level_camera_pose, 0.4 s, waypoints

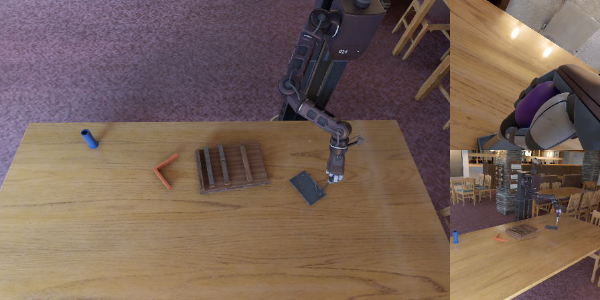R 467 1013 505, 14 99 -3, -19 0 -98, 22, tips 13 22 104, 20 55 105, 5 58 105, -9 36 47, -18 35 42. Base. Camera 1180, 1 85 52, 100 -2 0
R617753376514599497481500402022t500500500i500500500m500500500r500500500l500500500 B500500500

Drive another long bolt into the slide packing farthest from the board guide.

R614753375516599497481500402007t501515495i498494498m500490496l500500501
